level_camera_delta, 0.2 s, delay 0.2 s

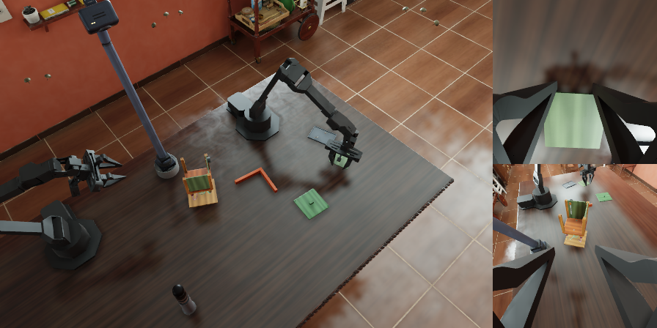R -452 993 671, 71 63 33, 42 -1 -91, 50. L 360 1303 897, -5 99 -9, -86 0 51, 44. Camera 1317, -3 82 57, 100 3 0

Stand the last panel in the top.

R500500500500500500501 L519501538501507500500
